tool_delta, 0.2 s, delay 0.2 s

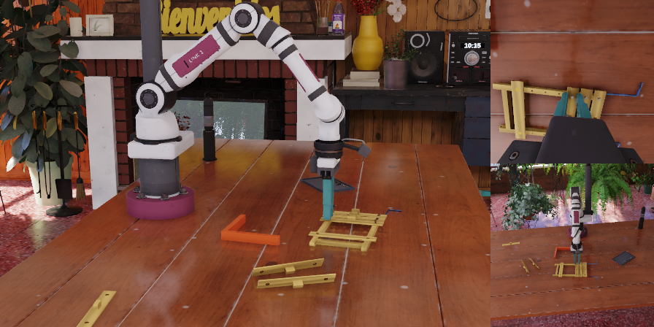R 188 487 1560, 0 100 0, 29 0 96, 16. Camera 514, 0 23 97, 100 1 0

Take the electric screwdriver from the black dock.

R500500497500500499500
